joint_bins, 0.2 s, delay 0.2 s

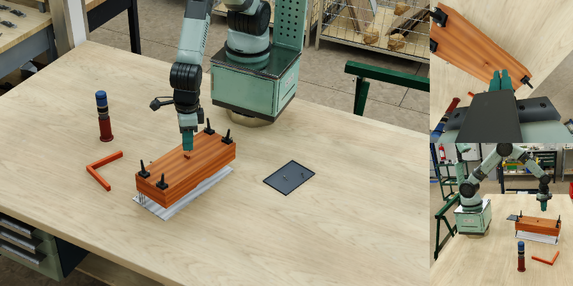R joints 1 40 9 98 -9 41 -113, 508 26 203, 3 1 -100, 81 59 3, 6. Camera 1664 733 1239, -70 -38 -61, -47 88 0

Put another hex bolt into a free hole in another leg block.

147 150 136 83 141 165 112 0
